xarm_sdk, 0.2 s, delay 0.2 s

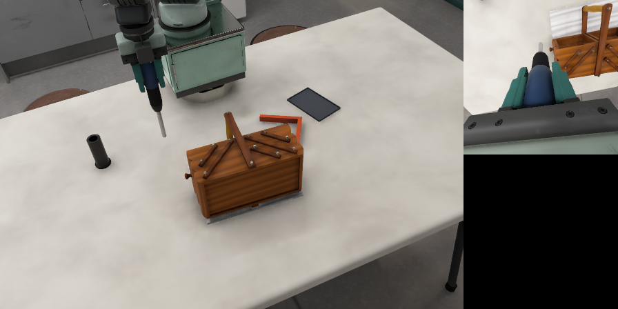R 403 -230 352, 0 0 -100, 9 100 0, 34. Camera 1240 -337 920, -67 22 -70, 39 92 -8
arm.set_servo_cartesian([402.8, -229.8, 351.9, -179.8, 0.2, 174.9])
arm.set_gripper_position(310)

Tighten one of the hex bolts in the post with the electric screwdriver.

arm.set_servo_cartesian([472.1, -165.8, 364.3, -179.9, 0.4, 174.8])
arm.set_gripper_position(4)
